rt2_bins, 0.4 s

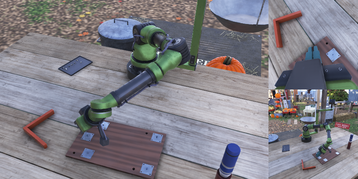R 433 -80 797, -25 -53 -81, -91 42 0, 7. Camera 966 331 1502, -72 -29 -64, -36 93 -1

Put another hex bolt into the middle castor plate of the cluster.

0 129 128 127 125 129 127 234
